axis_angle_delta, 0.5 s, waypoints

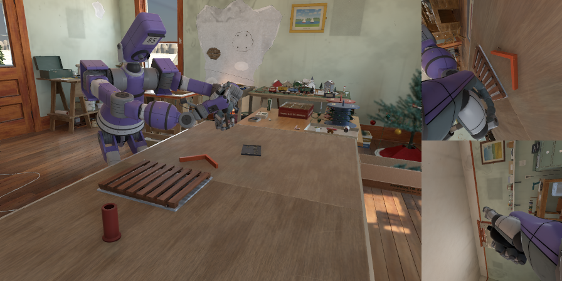R 640 201 1102, -27 71 65, 94 33 3, 0, tips 67 95 79, 21 34 77, 5 30 66, -11 30 64. L 633 221 911, 86 -21 -47, 37 88 29, 0, tips 18 -41 107, 19 -53 108, 7 -45 63, -10 -43 56. Base. Camera 1610 -568 1237, -78 56 -29, 57 82 2

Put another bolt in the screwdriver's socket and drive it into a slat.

right position: 0.0 0.0 0.1; rotation: -0.99 -0.10 0.07 0.2; thumb: -0.3 0.1 0.0; index: 0.0 0.0 -0.4; middle: 0.0 0.2 -0.3; ring: 0.0 0.1 -0.1
left position: 0.0 0.0 0.0; thumb: 0.0 0.1 0.0; index: 0.0 -0.1 0.0; middle: 0.0 0.1 0.1; ring: 0.0 0.0 0.1
base: 0.0 0.0 0.0
